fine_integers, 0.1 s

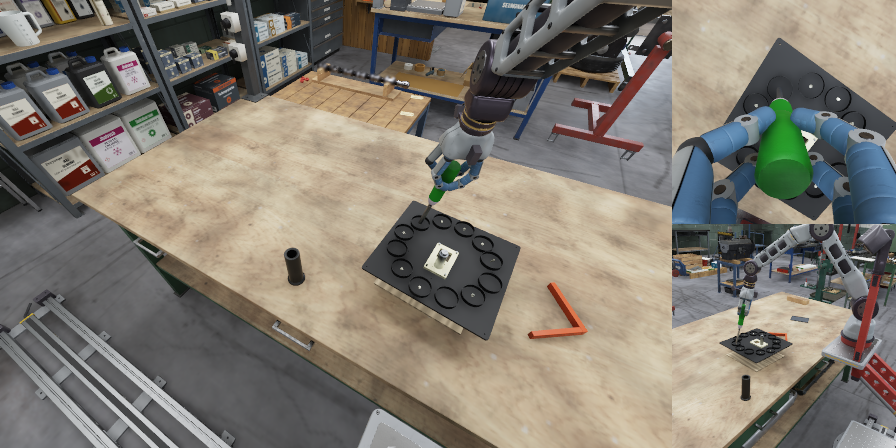R 807 262 273, 14 10 -98, 50 -87 -2, 11, tips 21 -14 144, 18 13 144, -18 4 141, -18 -5 142. Base. Head 30 48. Camera 247 229 684, 58 33 -74, 50 -87 0
80744,26242,27313,-29641,-7931,-2527,1112,2064,-1379,14362,1842,1334,14447,-1842,428,14123,-1842,-545,14208,0,0,0,5185,8375

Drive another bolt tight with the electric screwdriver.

80745,26242,27263,-29650,-7929,-2542,0,1787,1191,12885,1842,-2596,11827,-1842,-2498,11959,-1842,2515,11944,0,4,1,5181,8375
